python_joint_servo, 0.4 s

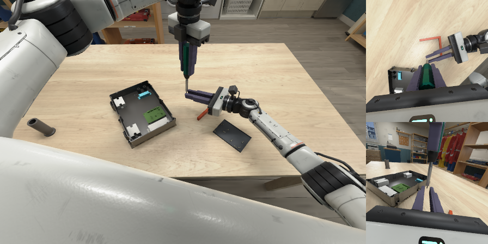R joints 44 14 -57 58 -51 40 -93, 582 100 107, 25 95 -19, 97 -26 0, 16. L joints 93 15 -84 58 -91 97 13, 586 112 233, 0 -1 -100, -50 -87 1, 29. Torso joints 373. Base. Camera 138 17 569, 53 13 -84, 24 -97 0
right.servo_j([0.763, 0.246, -0.999, 1.009, -0.892, 0.692, -1.626])
right.gripper.move(0.016)
left.servo_j([1.624, 0.266, -1.475, 1.017, -1.582, 1.687, 0.233])
left.gripper.move(0.029)
torso.move(0.373)
base.move(0.000, 0.000, 0.000)

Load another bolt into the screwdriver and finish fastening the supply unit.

right.servo_j([0.760, 0.254, -0.999, 1.020, -0.892, 0.690, -1.623])
right.gripper.move(0.011)
left.servo_j([1.626, 0.268, -1.474, 1.023, -1.581, 1.689, 0.236])
left.gripper.move(0.000)
